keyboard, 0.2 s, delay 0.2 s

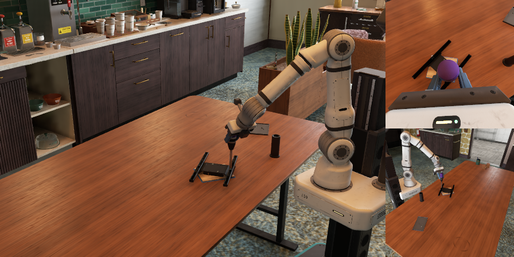R 160 751 1680, -31 79 53, 87 0 50, 37. Base. Camera 930, 0 39 92, 100 0 0

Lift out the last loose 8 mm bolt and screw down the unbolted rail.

> a1 s1 x10
